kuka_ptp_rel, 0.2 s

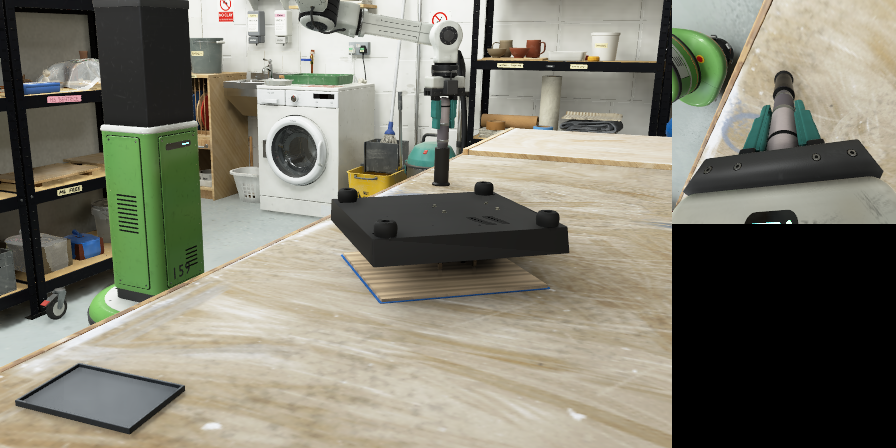R joints -117 67 98 85 -68 -81 74, 511 444 162, 1 -2 -100, 71 71 0, 31. Torso joints 564. Base. Camera 1099 -1311 375, -44 86 -26, 89 46 0

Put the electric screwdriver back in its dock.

GRIP(47.8)
